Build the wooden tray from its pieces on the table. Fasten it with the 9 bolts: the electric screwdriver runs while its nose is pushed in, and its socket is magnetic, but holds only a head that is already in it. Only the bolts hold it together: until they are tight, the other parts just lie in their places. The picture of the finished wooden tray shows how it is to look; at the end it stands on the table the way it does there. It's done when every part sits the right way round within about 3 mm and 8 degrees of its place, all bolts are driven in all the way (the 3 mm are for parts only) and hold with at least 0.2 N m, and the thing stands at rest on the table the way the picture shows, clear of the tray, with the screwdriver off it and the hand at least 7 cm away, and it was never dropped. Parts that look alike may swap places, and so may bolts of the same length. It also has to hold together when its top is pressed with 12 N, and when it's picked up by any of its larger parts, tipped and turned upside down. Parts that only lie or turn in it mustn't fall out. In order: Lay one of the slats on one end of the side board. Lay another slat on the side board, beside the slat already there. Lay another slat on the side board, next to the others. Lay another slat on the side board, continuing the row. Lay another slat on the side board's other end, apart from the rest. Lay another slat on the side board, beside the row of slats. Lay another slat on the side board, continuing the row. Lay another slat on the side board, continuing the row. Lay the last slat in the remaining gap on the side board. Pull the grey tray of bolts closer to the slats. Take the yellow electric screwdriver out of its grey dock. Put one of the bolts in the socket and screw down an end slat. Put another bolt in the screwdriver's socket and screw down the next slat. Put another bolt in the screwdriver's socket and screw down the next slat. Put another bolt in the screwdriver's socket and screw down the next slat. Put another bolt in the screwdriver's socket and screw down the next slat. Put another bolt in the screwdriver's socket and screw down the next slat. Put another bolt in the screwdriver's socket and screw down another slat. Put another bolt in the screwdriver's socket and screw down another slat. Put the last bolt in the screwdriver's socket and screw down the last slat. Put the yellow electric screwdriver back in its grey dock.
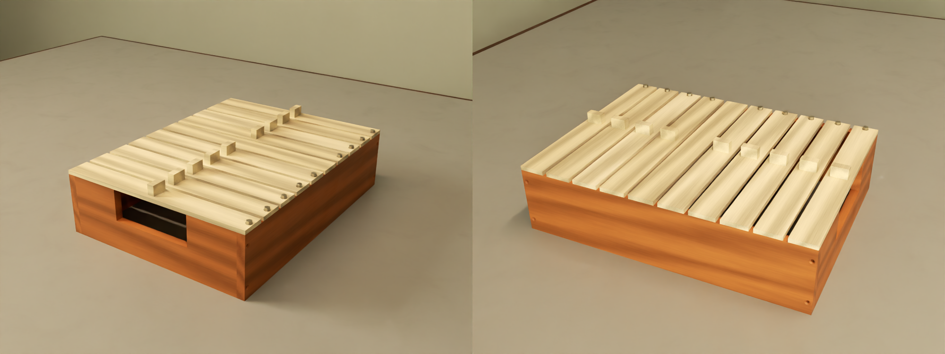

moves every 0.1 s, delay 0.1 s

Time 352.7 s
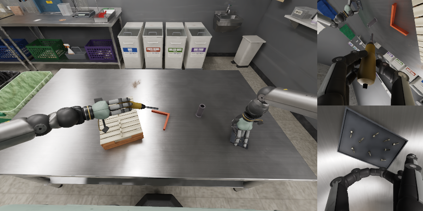C549 R611666345495600499489498401000t500492628i523589640m500505628r477578645e629556284 L463608347583525549450571549031t500521644i523485644m500472646r477483645e357562255

R453484505495535506500
R453484506495536505500 L500499499
R453485506494536505500e488501515
R454487505493535505500
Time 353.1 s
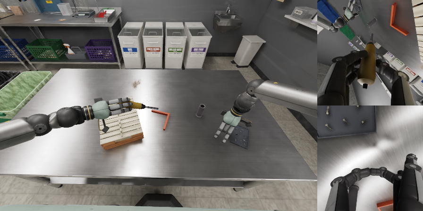C549 R590659348486599496441489420000t500492628i523589640m500505629r477578645e626556289 L463608347583525549450571549031t500521644i523485644m500472646r477483645e358562255

R453486506492535505500
R453485505491534505500
R454484505491533504500 Li500508497
R453484506490534504500
